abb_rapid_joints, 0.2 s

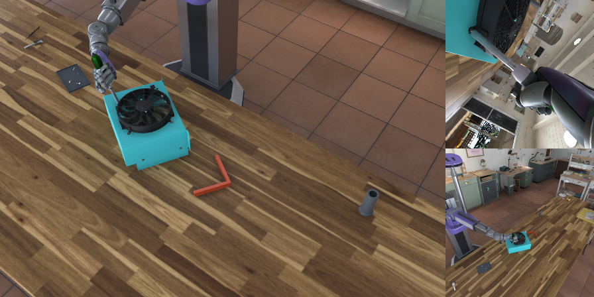R joints -14 83 137 -96 33 9, 816 296 263, 96 17 -20, -17 98 1, 0, tips 34 66 100, 18 32 75, 5 29 74, -8 26 69, -18 29 64. Torso joints 650. Base. Camera 1487 1307 1344, -51 -37 -77, -59 81 0
MoveAbsJ [-14.3,83.3,136.8,-95.8,33.2,8.5], vmax, fine, tool0;
g_MoveTo 0.0;
Set_thumb [34.3,66.1,100.5];
Set_index [18.4,32.4,74.5];
Set_middle [5.3,28.7,74.0];
Set_ring [-8.0,26.0,68.8];
Set_little [-18.5,28.9,64.3];
Set_torso [650.0];
Set_base [0.0,0.0,0.0];

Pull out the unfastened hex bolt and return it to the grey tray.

MoveAbsJ [-14.4,83.5,138.2,-96.9,33.1,9.9], vmax, fine, tool0;
Set_thumb [33.3,66.1,101.0];
Set_index [18.8,31.7,72.9];
Set_middle [5.5,29.5,73.5];
Set_ring [-8.5,25.8,68.4];
Set_little [-16.5,29.3,58.8];
Set_base [0.0,-0.1,0.0];
